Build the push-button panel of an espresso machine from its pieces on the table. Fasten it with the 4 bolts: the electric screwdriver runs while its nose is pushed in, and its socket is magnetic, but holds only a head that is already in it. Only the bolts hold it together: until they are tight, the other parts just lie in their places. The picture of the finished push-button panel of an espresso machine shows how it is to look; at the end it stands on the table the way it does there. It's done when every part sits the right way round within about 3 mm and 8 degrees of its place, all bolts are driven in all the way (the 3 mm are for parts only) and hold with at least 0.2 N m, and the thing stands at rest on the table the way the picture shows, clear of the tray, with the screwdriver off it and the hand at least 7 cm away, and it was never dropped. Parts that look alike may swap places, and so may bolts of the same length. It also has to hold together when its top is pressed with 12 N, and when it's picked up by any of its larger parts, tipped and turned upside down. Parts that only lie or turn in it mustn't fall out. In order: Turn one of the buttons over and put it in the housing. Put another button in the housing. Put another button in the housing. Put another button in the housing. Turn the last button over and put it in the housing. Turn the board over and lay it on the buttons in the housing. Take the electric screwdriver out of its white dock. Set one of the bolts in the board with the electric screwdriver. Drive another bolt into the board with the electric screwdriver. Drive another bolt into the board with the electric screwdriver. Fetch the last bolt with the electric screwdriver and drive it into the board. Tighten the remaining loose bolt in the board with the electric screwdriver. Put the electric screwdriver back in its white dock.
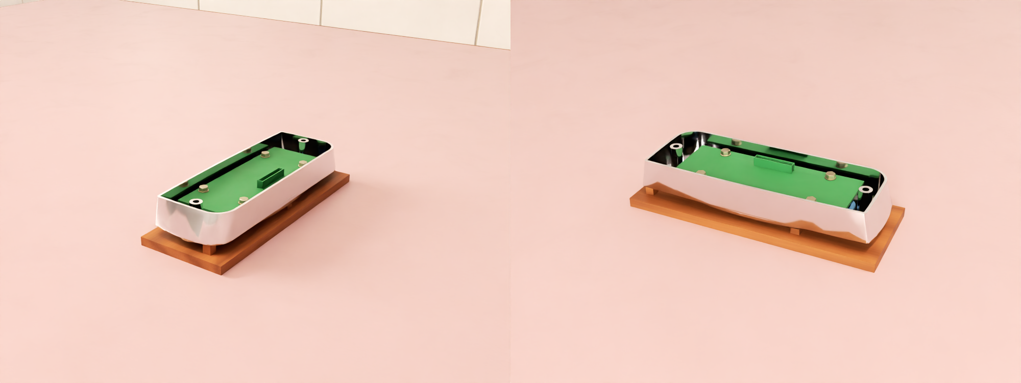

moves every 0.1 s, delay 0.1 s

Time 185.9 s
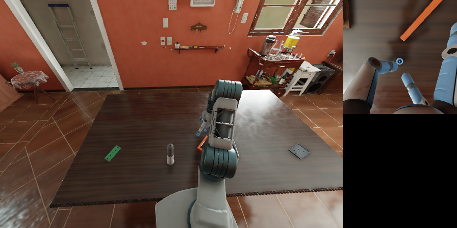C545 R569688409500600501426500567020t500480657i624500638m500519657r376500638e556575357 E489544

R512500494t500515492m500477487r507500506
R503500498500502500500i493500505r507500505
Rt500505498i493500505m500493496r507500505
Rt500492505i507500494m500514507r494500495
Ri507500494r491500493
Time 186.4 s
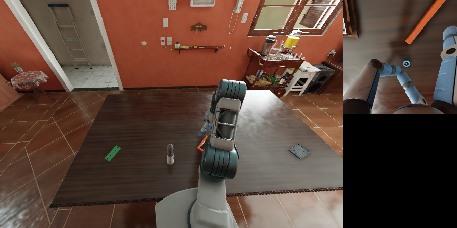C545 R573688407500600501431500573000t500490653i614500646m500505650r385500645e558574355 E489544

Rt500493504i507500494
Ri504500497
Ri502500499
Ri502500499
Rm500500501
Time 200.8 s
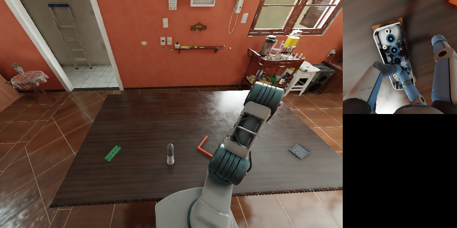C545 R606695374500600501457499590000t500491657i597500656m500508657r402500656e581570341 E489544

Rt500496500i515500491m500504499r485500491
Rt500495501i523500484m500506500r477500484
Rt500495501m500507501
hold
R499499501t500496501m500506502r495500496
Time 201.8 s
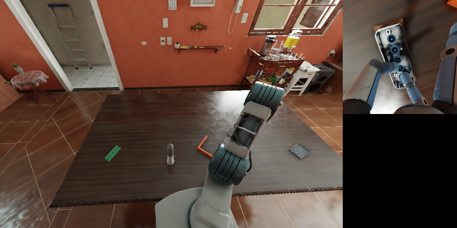C545 R606692374500600501457500590019t500481658i624500638m500520658r376500638e580569339 E489544

R494477497t500468499m500535498
R491478496t500470499m500530498
R491485497t500480499m500517499
Rm500508500
R499499499t500496500
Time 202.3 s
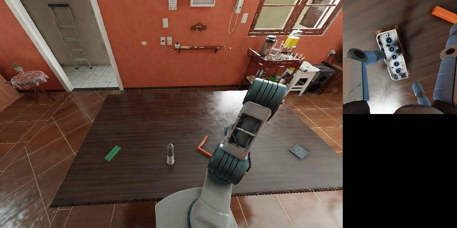C545 R602683373501600501457500590095t500444657i624500638m500557657r376500638e575563335 E489544

R501500500
hold
hold
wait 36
R501500501500498500500t500508500m500491500
R503501502500492500500t500512500m500488500
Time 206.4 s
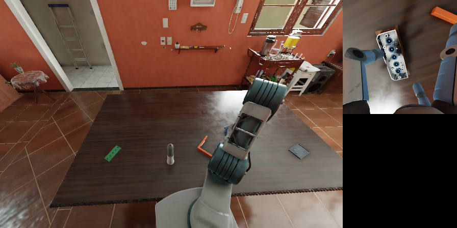C545 R603683373500600501456500590096t500443657i624500638m500557657r376500638e575563334 E489544

R506503504500485500500t500512500m500488500
R508504505500478500500t500512500m500488500
R509504506500474500500t500512500m500488500
R510504506500472500500t500511500m500489500
R511504506501472500500t500506498i499500501m500491498r501500501
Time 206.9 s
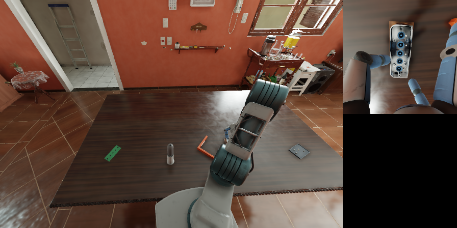C545 R607685375500600500424500565057t500463657i624500638m500539657r376500638e579566336 E489544

R511504506501473500500t500515494i497500503m500476491r503500503
R511504506500473500500t500524490i493500506m500465483r507500506
R510504507500473500500t500519493i493500506m500472487r507500506
R510504506500475500500t500489505i503500497m500516507r497500497
R508503504501479499500
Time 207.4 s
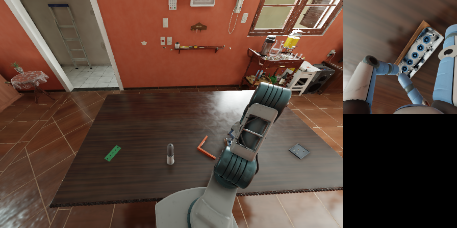C545 R612687378500600500403500526002t500485649i618500643m500507644r382500643e583569338 E489544

R506502503501485499500t500483507
Rm500511504
hold
R500500499500500500500
hold
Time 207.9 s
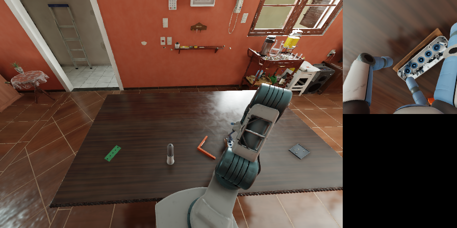C545 R614688380501600501400500508050t500466658i624500638m500534658r376500638e585570338 E489544

R500500500
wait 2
R500502500
R500505500
R500506499
R500506499
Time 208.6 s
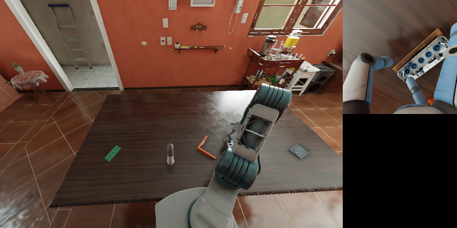C545 R614689380500600501400500508050t500466658i624500638m500534658r376500638e586571339 E489544

R500506499
R500506500
R499505500
R499505500
R499504500
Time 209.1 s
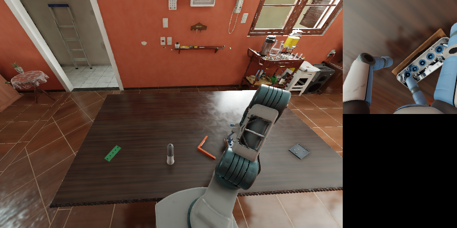C545 R614692379500600501400500508050t500466658i624500638m500534658r376500638e587572340 E489544

R500504500
R501503500
R501502500
R501502500
R500502500
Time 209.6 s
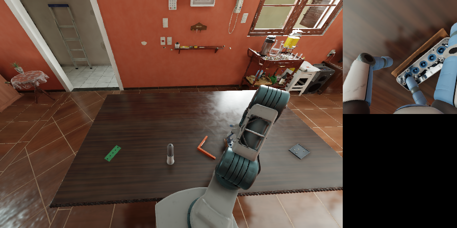C545 R614694379500600501400500508050t500466658i624500638m500534658r376500638e587573341 E489544

R500502500
R500502500
R500503500
R500504500
R500500500
Rm500502501
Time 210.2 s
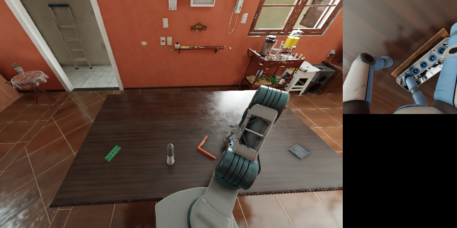C545 R614694380500600501400500508049t500466658i624500638m500533657r376500638e588574341 E489544

hold
hold
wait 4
R500499500
R500498500
R501495500
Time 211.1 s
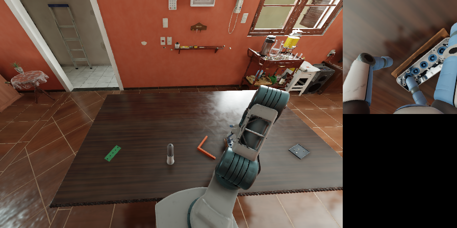C545 R614694379500600501400500508050t500466658i624500638m500534658r376500638e587574341 E489544

R501491500
R498486499t500489500m500510500
R493480499t500477500m500522500
R488478499t500478500m500522500
R484481498
